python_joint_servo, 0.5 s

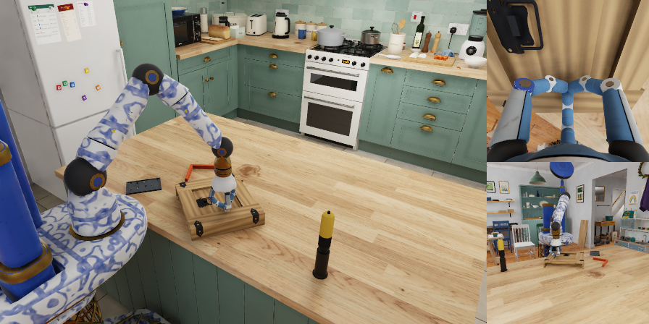R joints -2 45 -33 110 38 37 10, 459 -175 57, 0 -1 -100, 43 -90 0, 0, tips 0 -8 131, 7 4 131, -8 4 132. Torso joints 532. Base. Camera -384 -873 868, 71 51 -49, 59 -81 0
arm.servo_j([-0.042, 0.777, -0.569, 1.925, 0.672, 0.638, 0.175])
arm.gripper.move(0.000)
arm.move_thumb(0.000, -0.008, 0.131)
arm.move_index(0.007, 0.004, 0.131)
arm.move_middle(-0.008, 0.004, 0.132)
torso.move(0.532)
base.move(0.000, 0.000, 0.000)

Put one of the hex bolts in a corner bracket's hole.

arm.servo_j([-0.017, 0.778, -0.564, 1.925, 0.675, 0.642, 0.157])
arm.move_thumb(0.000, -0.005, 0.130)
arm.move_index(0.003, 0.001, 0.128)
arm.move_middle(-0.005, 0.003, 0.131)
